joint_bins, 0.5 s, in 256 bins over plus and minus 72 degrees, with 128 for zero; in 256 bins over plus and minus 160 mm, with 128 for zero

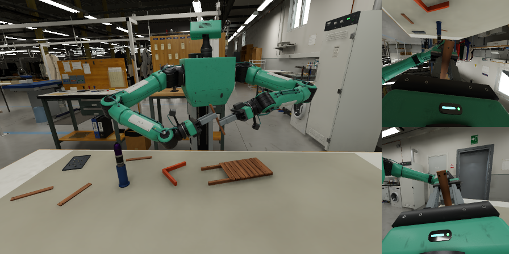R joints 61 54 -83 98 20 57 -135, 560 -132 298, 0 92 38, 98 -6 16, 32. L joints 73 31 -82 101 120 -30 122, 567 -95 266, 0 -94 -34, 98 -6 17, 19. Torso joints 633. Base. Camera 1267 -374 515, -92 19 -33, 22 98 -4

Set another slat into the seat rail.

135 142 123 123 118 141 150 75 128 127 128 124 125 116 114 1 129 128 128 128
